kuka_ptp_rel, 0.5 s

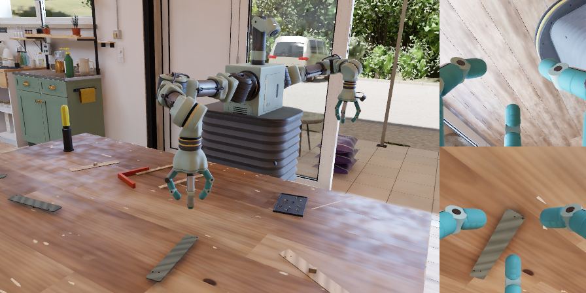R joints 66 102 -75 67 -113 101 106, 212 -764 109, 0 0 -100, 99 14 0, 59, tips 0 -37 139, 33 19 140, -33 19 139. L joints 112 64 -104 129 -113 108 -60, 368 292 173, 0 0 -100, 0 -100 0, 60, tips 0 38 147, 33 -19 147, -33 -19 147. Torso joints 281. Base. Camera 746 -1486 536, -50 82 -29, 85 53 3

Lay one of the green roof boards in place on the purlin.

R: PTP_REL {A1 -2.62, A2 -9.91, A3 -4.60, A4 -18.33, A5 7.17, A6 -6.90, A7 -8.50}
R: GRIP(59.0)
L: PTP_REL {A1 0.02, A2 0.06, A3 0.01, A4 0.04, A5 0.00, A6 0.01, A7 -0.01}
L: GRIP(60.4)
